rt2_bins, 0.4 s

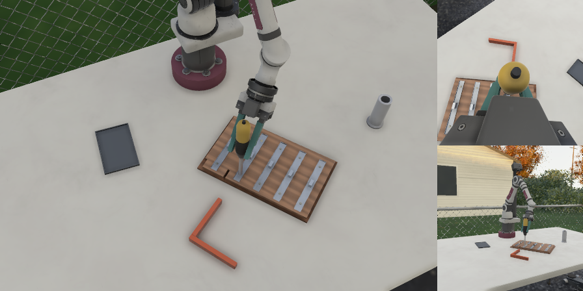R 408 -65 147, 37 -50 -78, -81 -59 0, 33. Camera 942 -367 1071, -51 23 -83, 42 91 0

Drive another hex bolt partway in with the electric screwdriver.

0 128 128 128 128 128 128 255
